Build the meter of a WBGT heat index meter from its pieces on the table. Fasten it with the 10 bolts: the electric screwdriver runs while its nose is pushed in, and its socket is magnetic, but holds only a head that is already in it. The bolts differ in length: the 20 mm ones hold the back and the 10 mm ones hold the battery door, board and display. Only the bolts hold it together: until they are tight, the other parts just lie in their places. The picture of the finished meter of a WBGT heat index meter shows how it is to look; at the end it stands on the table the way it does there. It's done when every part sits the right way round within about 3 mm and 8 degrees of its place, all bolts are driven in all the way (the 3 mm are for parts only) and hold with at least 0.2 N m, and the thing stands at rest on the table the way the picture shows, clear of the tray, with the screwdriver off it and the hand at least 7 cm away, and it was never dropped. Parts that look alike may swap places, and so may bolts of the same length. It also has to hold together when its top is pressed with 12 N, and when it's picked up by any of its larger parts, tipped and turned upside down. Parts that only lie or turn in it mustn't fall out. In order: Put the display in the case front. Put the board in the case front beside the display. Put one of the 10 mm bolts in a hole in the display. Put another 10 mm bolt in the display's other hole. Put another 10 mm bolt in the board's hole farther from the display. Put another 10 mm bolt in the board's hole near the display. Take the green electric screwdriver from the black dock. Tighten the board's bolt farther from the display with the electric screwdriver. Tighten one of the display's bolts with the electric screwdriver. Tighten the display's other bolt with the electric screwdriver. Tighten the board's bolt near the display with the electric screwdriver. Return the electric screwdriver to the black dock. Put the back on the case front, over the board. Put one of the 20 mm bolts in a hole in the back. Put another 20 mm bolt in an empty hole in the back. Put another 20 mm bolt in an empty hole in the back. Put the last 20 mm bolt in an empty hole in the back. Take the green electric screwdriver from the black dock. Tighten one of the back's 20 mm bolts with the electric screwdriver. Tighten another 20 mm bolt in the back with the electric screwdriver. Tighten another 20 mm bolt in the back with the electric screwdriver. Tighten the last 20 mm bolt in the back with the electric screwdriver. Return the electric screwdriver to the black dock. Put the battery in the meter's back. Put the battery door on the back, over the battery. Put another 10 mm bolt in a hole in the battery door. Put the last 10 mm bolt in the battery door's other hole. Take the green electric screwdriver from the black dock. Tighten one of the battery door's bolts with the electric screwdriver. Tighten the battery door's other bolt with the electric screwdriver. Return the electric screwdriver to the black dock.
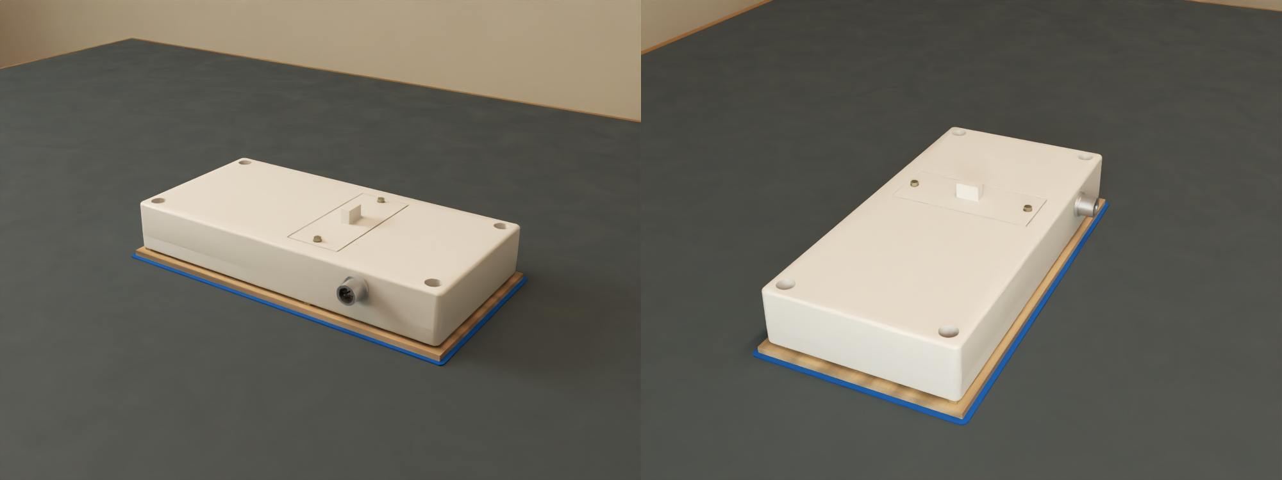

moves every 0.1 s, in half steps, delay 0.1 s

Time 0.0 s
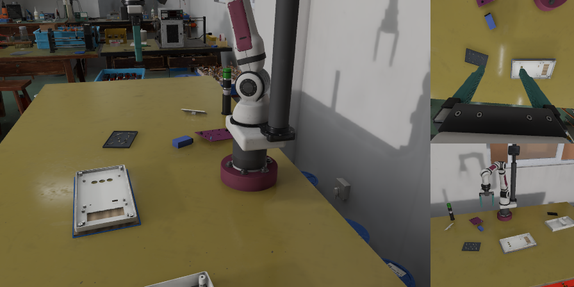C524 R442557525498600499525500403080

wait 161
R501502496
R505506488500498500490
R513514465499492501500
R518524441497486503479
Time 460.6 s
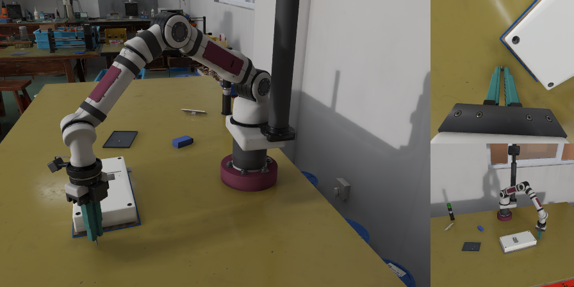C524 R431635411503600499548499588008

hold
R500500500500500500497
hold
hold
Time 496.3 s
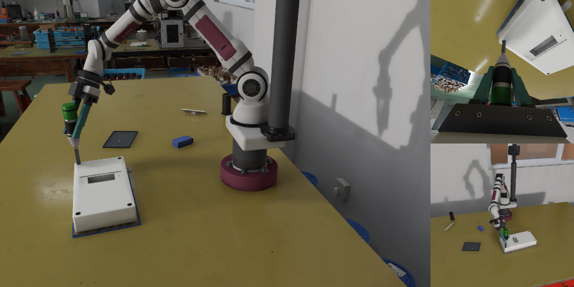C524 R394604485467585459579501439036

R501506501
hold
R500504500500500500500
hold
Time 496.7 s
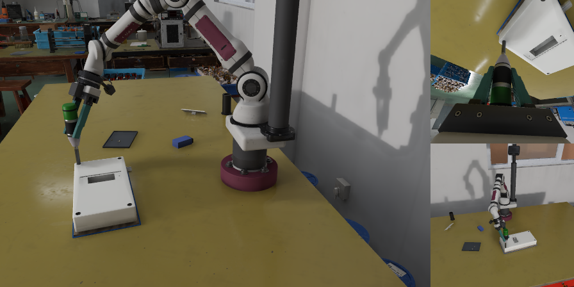C524 R394605485467585458579501439036

R501506499
hold
hold
R500506500
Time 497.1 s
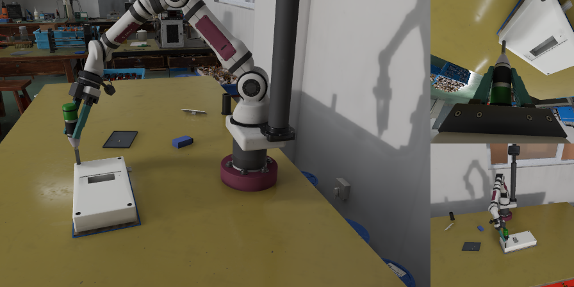C524 R394605485467585459579501439036

hold
hold
R500504500
hold
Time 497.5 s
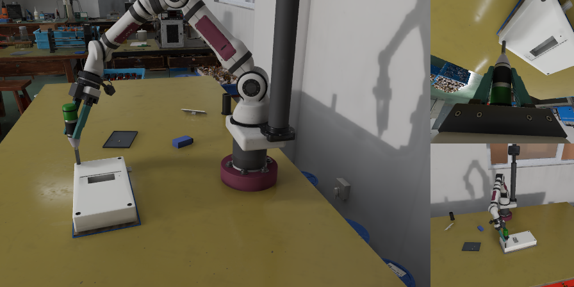C524 R394605485467585459579501439036

hold
R500506500
hold
hold
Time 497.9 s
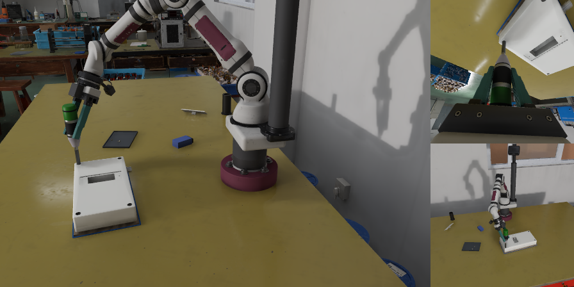C524 R394605485467585458579501439036

hold
hold
hold
hold
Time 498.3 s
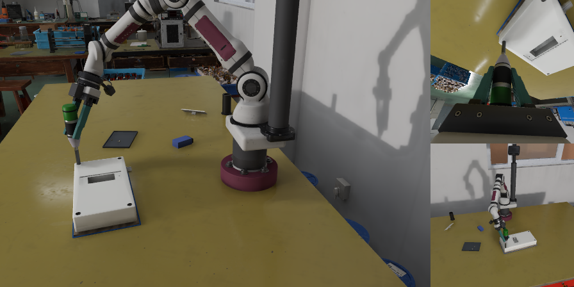C524 R394605485467585458579501439036

R499506499
hold
R500504500
hold
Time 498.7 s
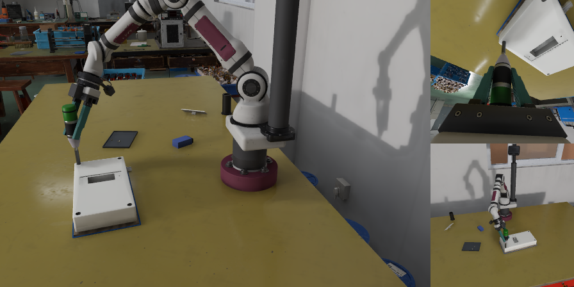C524 R394605485468585459579501439036

hold
hold
hold
hold
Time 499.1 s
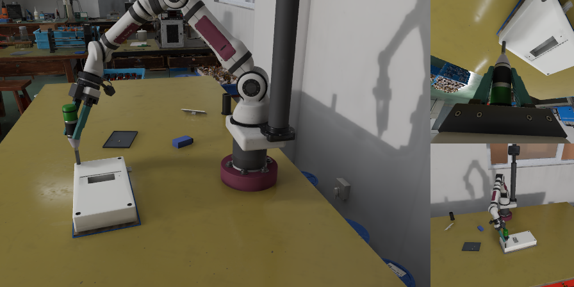C524 R394605485467585458579501439036

hold
hold
hold
hold
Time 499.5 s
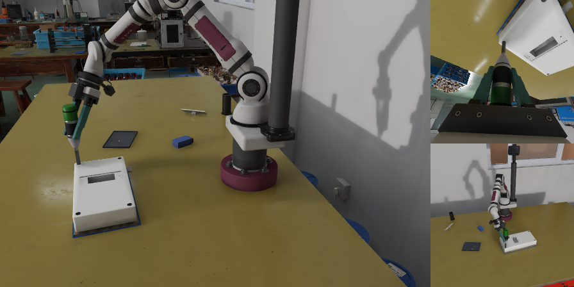C524 R394605485467585458580501439036

R500506500
hold
hold
hold
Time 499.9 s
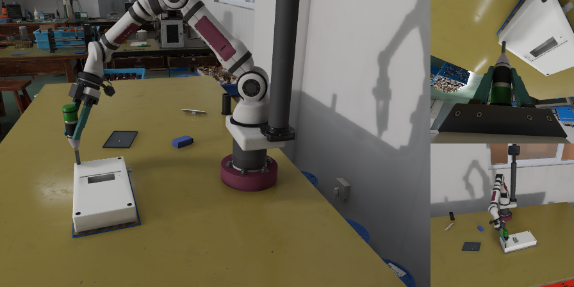C524 R394606485467585458580501439036

hold
hold
R500506500
hold
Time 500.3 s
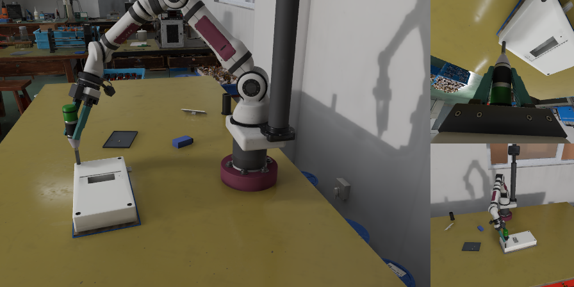C524 R394606485467585458579501439036

hold
hold
hold
hold
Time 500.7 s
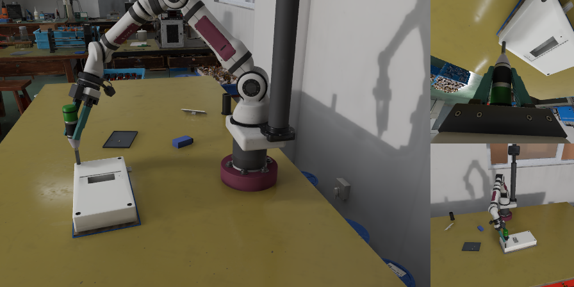C524 R394606485467585458579501439036

R500506500
hold
hold
R500506500
hold
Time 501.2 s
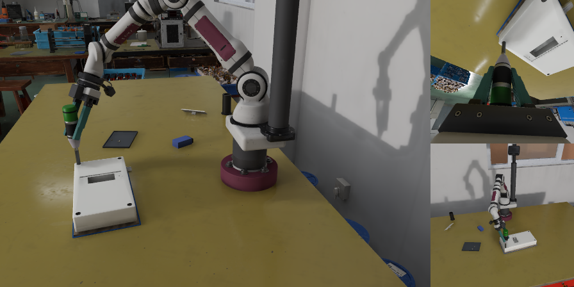C524 R394606485467585458579501439036

hold
hold
hold
hold
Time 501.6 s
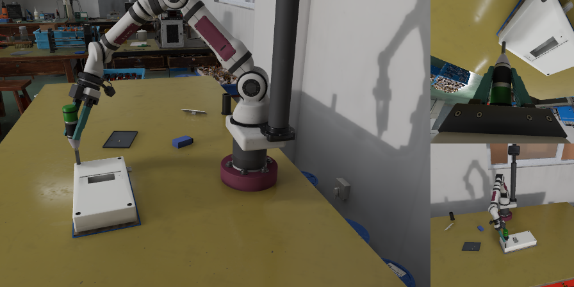C524 R394606485467585458579501439036

hold
hold
hold
hold
hold
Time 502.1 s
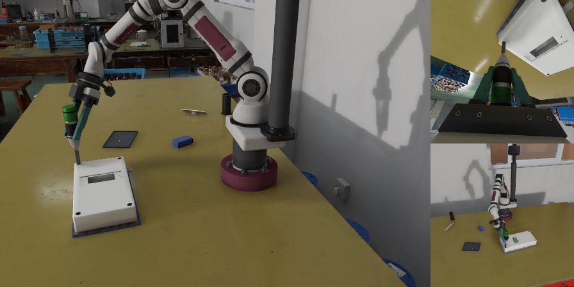C524 R394606485467585458579501439036

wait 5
R500502500
R499498499
R500492500
R500484500
R500476500
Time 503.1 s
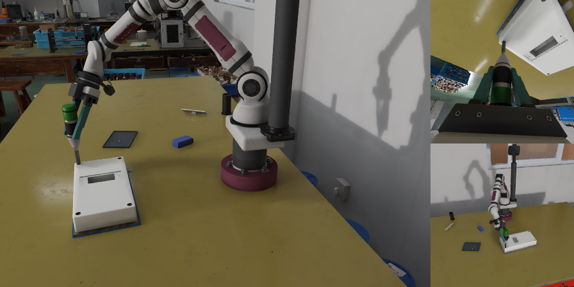C524 R394605485468585459579501439036

R500464500
R500456503
R503454500500498500500
R509468490500494500500
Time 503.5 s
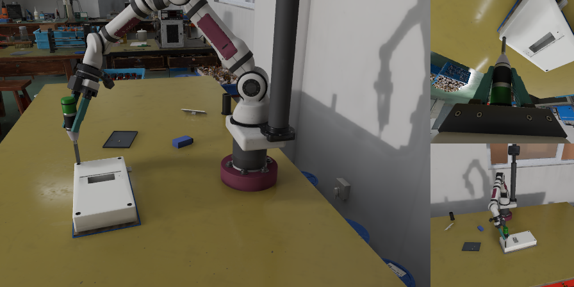C524 R394599485467585459579501439036

R520484475500490500500
R543496453500482500500
R563500433500472500500
R574500421499466499500
